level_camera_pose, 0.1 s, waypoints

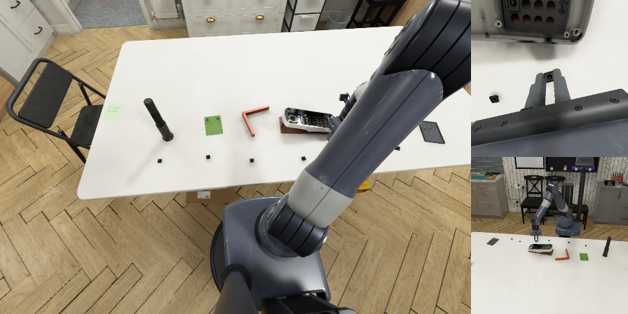R 391 629 421, 0 100 2, 94 -1 33, 15. Base. Camera 676, 0 88 47, 100 0 0
R598657355500600502594499533015 B500500500

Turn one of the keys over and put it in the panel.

R594650364500600509598498520012 B500501500
